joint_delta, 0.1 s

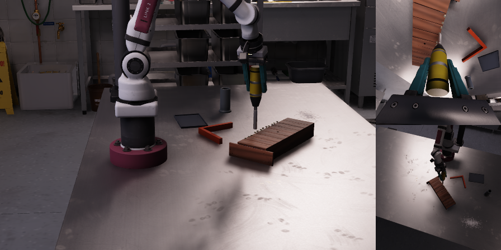R joints 1 10 120 14 49 -92, 360 67 194, 18 29 -94, -86 51 0, 37. Camera 49 -1636 621, 6 95 -30, 100 -6 -1

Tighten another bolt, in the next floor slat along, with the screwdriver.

R500498500498502501490
